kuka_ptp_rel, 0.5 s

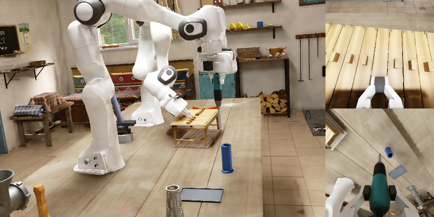R joints 12 -10 -8 127 -2 63 -40, 554 -336 350, 0 -1 -100, 71 -71 1, 31. L joints 8 9 48 150 -100 43 -35, 354 18 131, 73 -1 -69, -1 -100 1, 0. Camera 720 -1784 579, -26 94 -22, 97 24 -9

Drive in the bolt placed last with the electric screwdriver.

R: PTP_REL {A1 4.78, A2 -4.50, A3 7.26, A4 4.55, A5 1.69, A6 -0.08, A7 11.35}
R: GRIP(0.1)
L: GRIP(0.5)
